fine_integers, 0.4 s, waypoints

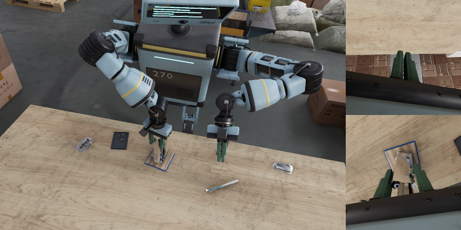R 375 -12 141, 0 0 -100, -27 -96 0, 41. L 487 254 258, 64 11 -76, 7 98 20, 4. Base. Camera 1119 129 1007, -73 -8 -67, -18 98 8
37476,-1223,14078,-31094,4293,-35,4137,48734,25422,25771,1748,24367,2188,400,0,0,0

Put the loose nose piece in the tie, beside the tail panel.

37545,-1307,13944,-31135,4231,52,3290,48745,25410,25780,1747,24367,2189,700,2,-4,-1
